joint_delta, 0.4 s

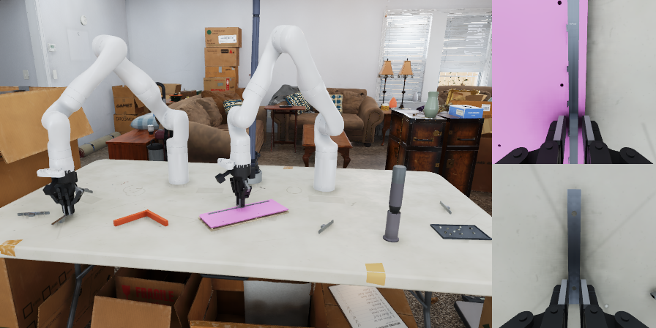R joints -25 46 10 93 -10 42 41, 493 -596 36, 0 0 -100, 1 -100 0, 10. L joints 43 40 -8 107 8 34 -2, 354 3 43, 0 0 -100, -80 -60 0, 17. Camera 1583 190 542, -95 -13 -28, -13 99 0

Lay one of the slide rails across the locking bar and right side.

R494456492494491565494490 L461452478507468522513500
